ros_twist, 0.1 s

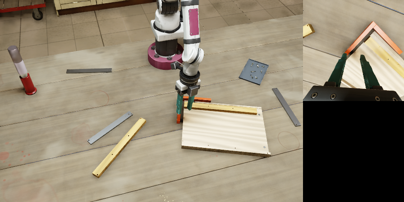R 371 -42 818, 7 -6 -100, -23 97 -7, 37. Camera 1045 -352 1668, -65 18 -74, 26 97 0

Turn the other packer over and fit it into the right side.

twist: {linear: {x: -0.004, y: -0.226, z: -0.010}, angular: {x: 0.02, y: -0.32, z: -1.49}}
gripper: {position: 0.037}
